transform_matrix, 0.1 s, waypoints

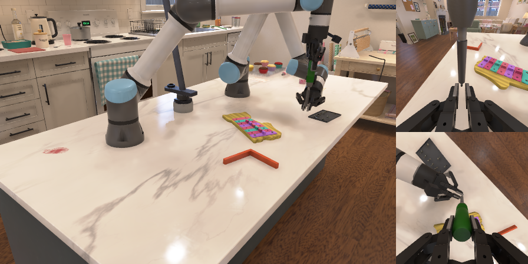R 560 159 281, -1 -1 -100, 67 -74 0, 29. L 556 185 94, 15 -92 -36, -99 -17 1, 12. Camera 979 -1115 516, -57 72 -39, 78 62 1
right matrix: 0.741 0.672 -0.011 0.560 0.672 -0.741 -0.005 0.159 -0.011 -0.003 -1.000 0.281; gripper: 0.029
left matrix: 0.069 -0.986 0.152 0.556 -0.356 -0.167 -0.919 0.185 0.932 0.009 -0.362 0.094; gripper: 0.012

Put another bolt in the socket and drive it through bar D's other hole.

right matrix: 0.745 0.667 -0.010 0.560 0.666 -0.745 -0.005 0.159 -0.011 -0.004 -1.000 0.283; gripper: 0.000
left matrix: 0.067 -0.986 0.154 0.554 -0.358 -0.168 -0.919 0.197 0.931 0.007 -0.364 0.099
